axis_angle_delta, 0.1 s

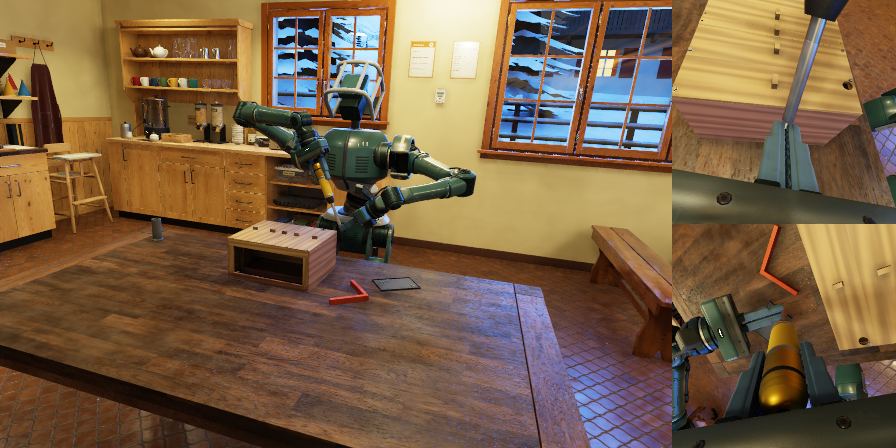R 427 6 1123, 8 45 -89, -19 -87 -45, 31. L 446 97 965, -14 -78 -60, -99 17 0, 2. Base. Camera 1799 502 1369, -92 -29 -27, -32 95 5

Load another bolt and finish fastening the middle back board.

right position: 0.0 0.0 0.1; rotation: 0.40 -0.87 -0.28 0.1; gripper: 0.0
left position: 0.0 0.0 0.0; gripper: 1.6
base: 0.0 0.0 0.0
